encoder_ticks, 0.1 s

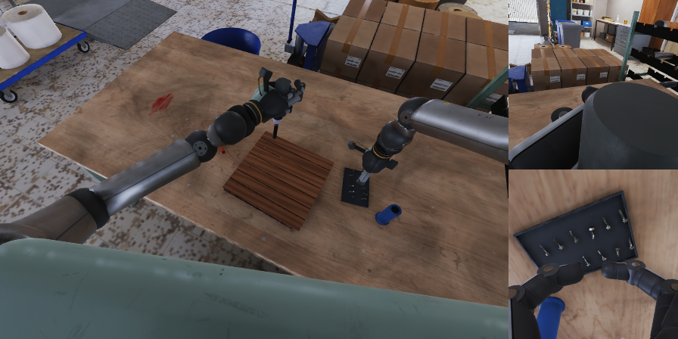R joints 77 42 -106 76 -62 -6 149, 574 -320 64, 4 -2 -100, 91 -42 4, 16, tips 0 -18 129, 23 102 130, 0 15 130, -23 101 131. L joints 30 31 -51 110 4 -20 132, 642 -38 370, 76 -65 0, -64 -76 2, 0, tips 0 -2 138, 23 31 54, 0 16 79, -23 34 49. Torso joints 817. Base. Camera 123 8 768, 51 7 -86, 14 -99 0
2927,2523,841,2912,1337,1982,3747,16,0,-18,129,23,102,130,0,15,130,-23,101,131,2384,2397,1462,3302,2089,1825,3546,0,0,-2,138,23,31,54,0,16,79,-23,34,49,817,0,0,2048

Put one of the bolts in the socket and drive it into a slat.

2897,2503,853,2871,1352,1970,3795,12,0,-17,128,23,97,134,0,13,129,-23,95,136,2386,2398,1463,3305,2085,1819,3549,0,0,-17,130,23,-10,20,0,-11,17,-23,-13,19,817,0,0,2048
